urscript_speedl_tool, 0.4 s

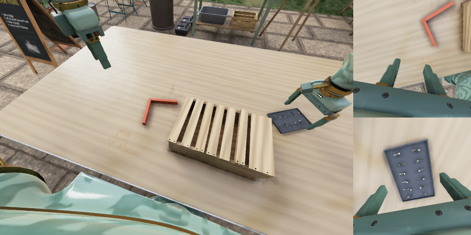R 474 407 282, 0 100 0, -21 0 98, 110. L -215 215 338, 0 100 -1, 67 -1 -74, 49. Base. Head 18 57. Camera 460, 0 84 55, 100 0 0

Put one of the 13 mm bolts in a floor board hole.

speedl(in_tool([-0.004, 0.005, -0.013, -0.02, 0.00, 0.02]), a=5) # right
rq_move(1) # right
speedl(in_tool([0.000, 0.000, 0.000, 0.00, 0.00, 0.00]), a=5) # left
rq_move(142) # left
set_base([0.000, 0.000, 0.000])
set_head([0.00, 0.00])
